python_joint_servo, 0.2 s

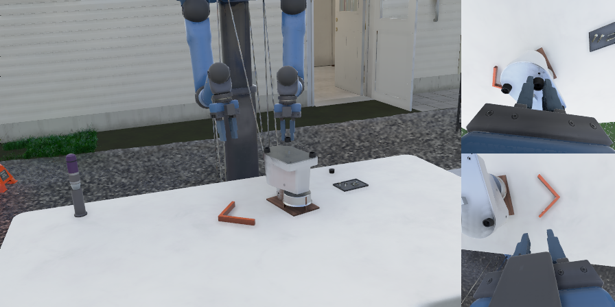R joints 2 14 108 4 -112 -18, 528 -220 1027, 16 5 -99, 30 -96 0, 36. L joints -26 16 97 0 -104 0, 512 9 991, 16 -8 -99, 43 90 0, 22. Torso joints 793. Base. Camera 2085 -599 1480, -92 23 -31, 26 96 -6
right.servo_j([0.038, 0.239, 1.881, 0.061, -1.954, -0.308])
right.gripper.move(0.036)
left.servo_j([-0.447, 0.280, 1.700, -0.001, -1.814, 0.006])
left.gripper.move(0.022)
torso.move(0.793)
base.move(0.000, 0.000, 0.000)

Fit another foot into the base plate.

right.servo_j([0.037, 0.239, 1.881, 0.059, -1.955, -0.307])
left.servo_j([-0.448, 0.264, 1.695, -0.001, -1.793, 0.007])
left.gripper.move(0.000)
